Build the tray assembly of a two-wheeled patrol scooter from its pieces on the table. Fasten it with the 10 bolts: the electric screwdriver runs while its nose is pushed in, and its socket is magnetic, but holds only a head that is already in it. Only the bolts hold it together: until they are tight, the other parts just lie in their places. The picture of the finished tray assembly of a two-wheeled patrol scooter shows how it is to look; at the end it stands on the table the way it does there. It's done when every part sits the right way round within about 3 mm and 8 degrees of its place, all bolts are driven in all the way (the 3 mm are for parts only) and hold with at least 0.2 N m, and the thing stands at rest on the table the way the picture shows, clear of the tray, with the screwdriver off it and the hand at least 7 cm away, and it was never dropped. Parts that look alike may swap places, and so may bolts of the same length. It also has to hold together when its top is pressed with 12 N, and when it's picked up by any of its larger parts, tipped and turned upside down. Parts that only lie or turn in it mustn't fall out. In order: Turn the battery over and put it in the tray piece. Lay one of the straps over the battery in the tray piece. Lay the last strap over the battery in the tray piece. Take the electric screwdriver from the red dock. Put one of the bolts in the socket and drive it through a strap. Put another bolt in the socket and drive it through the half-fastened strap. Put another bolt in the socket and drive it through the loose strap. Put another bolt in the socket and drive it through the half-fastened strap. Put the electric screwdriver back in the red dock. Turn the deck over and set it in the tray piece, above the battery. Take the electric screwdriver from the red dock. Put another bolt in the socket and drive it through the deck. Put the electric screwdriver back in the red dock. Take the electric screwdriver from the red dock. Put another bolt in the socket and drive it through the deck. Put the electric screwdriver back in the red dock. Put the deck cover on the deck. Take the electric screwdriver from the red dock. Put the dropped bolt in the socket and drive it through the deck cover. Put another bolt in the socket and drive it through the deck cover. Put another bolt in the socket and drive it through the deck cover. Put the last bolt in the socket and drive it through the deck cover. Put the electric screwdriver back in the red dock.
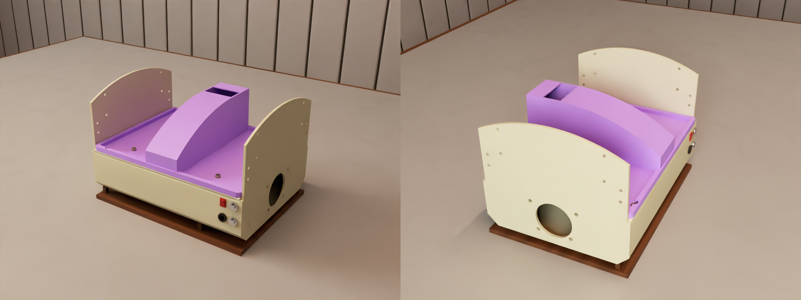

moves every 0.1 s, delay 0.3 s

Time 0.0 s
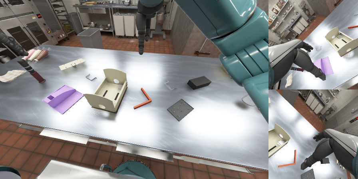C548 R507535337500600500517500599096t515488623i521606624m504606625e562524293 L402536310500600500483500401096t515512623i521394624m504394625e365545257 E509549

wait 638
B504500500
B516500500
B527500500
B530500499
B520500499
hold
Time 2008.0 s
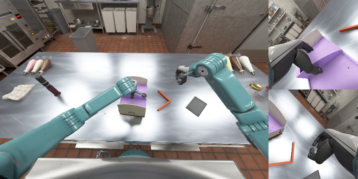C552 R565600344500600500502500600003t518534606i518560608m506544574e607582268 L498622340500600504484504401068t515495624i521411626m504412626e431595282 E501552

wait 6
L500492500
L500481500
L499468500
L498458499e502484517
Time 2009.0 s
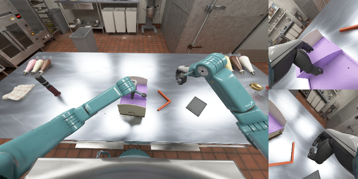C552 R565600344500600500502500600003t518534606i518560608m506544574e607582268 L498622340500600504484504401071t515497624i521410626m504410625e431595282 E501552

L499453500e497473526
L500453501e494463531
L501459501e494462527
L501469500e496469519
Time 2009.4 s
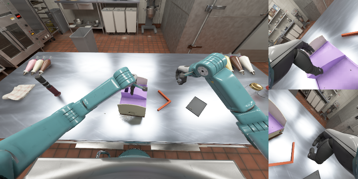C552 R565600344500600500502500600003t518534606i518560608m506544574e607582268 L498607340500600504484504401072t515497624i521410626m504410625e432591286 E501552

L501482499
L500493500
Le499497502
L500500500
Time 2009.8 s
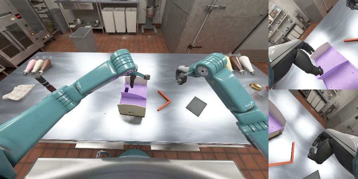C552 R565600344500600500502500600003t518534606i518560608m506544574e607582268 L498593340500600504484504401072t515497624i521410626m504410625e429576297 E501552

hold
hold
hold
hold
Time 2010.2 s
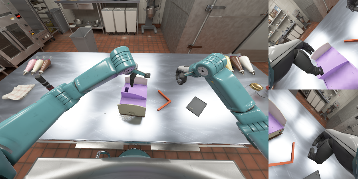C552 R565600344500600500502500600003t518534606i518560608m506544574e607582268 L498591340500600504484504401072t515497624i521410626m504410625e429574298 E501552

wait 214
R500498500
R500490500
R500481500e504488508
R500478500e507483509
R499481499
R499489499
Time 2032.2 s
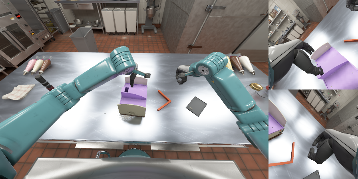C552 R565598344500600500502500600003t518534606i518560608m506544574e607582269 L498591340500600504484504401072t515497624i521410626m504410625e429574298 E501552

hold
hold
hold
hold
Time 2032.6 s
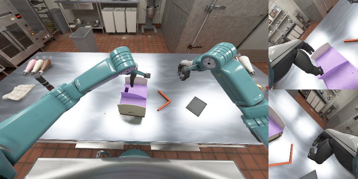C552 R565591344500600500502500600003t518534606i518560608m506544574e608577272 L498591340500600504484504401072t515497624i521410626m504410625e429574298 E501552

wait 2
B500506500
B500518500
B501532501
B501544501
B501553501
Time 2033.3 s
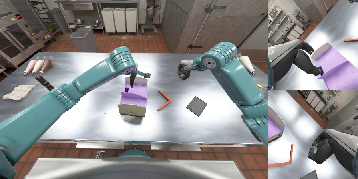C552 R565591344500600500502500600003t518534606i518560608m506544574e608577272 L498591340500600504484504401072t515497624i521410626m504410625e429574298 E501552

B501558501
B501560501
B501559501
B502554501
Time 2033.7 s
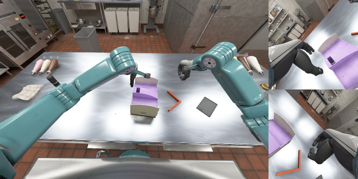C552 R565591344500600500502500600003t518534606i518560608m506544574e608577272 L498591340500600504484504401072t515497624i521410626m504410625e429574298 E501552

B501546501
B501535501
B500523501
B500510501
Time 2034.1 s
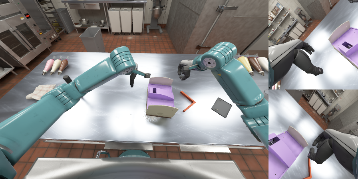C552 R565591344500600500502500600003t518534606i518560608m506544574e612577272 L498591340500600504484504401072t515497624i521410626m504410625e432574298 E501552

B500501508
B500498523
B500499539
B500500553
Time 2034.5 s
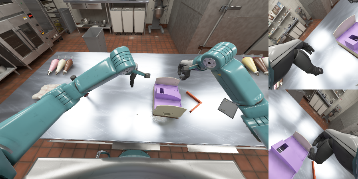C552 R565591344500600500502500600003t518534606i518560608m506544574e609577272 L498591340500600504484504401072t515497624i521410626m504410625e430574298 E501552

B500501562
B500501565
B500501563
B500500556
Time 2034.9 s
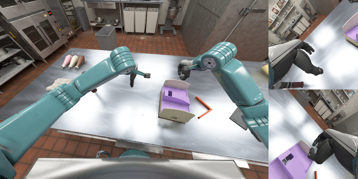C552 R565591344500600500502500600003t518534606i518560608m506544574e608577272 L498591340500600504484504401072t515497624i521410626m504410625e429574298 E501552

B500500545
B500500530
B500500513
hold
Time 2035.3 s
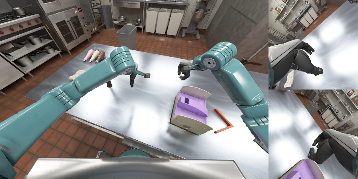C552 R565591344500600500502500600003t518534606i518560608m506544574e610576270 L498591340500600504484504401072t515497624i521410626m504410625e431574299 E501552

hold
hold
hold
hold
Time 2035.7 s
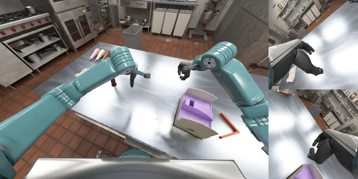C552 R565591344500600500502500600003t518534606i518560608m506544574e608577272 L498591340500600504484504401072t515497624i521410626m504410625e429574298 E501552

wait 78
L495500503500499498500
L485500508501496493500
L472501515502493487500t500505500i500495500m500494500
L460501522503491481500t500511500i500489500m500489500
